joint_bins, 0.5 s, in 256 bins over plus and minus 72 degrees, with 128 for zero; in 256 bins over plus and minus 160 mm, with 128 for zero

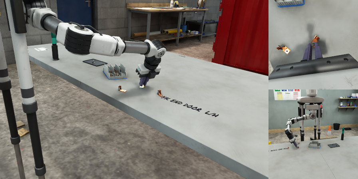R joints 94 79 -98 87 -73 77 -87, 630 -322 788, 13 44 -89, 97 -24 2, 11. Torso joints 641. Base. Camera -193 -1081 1210, 65 65 -38, 72 -70 4

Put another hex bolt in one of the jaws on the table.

127 124 130 122 133 131 121 1 128 128 128 128
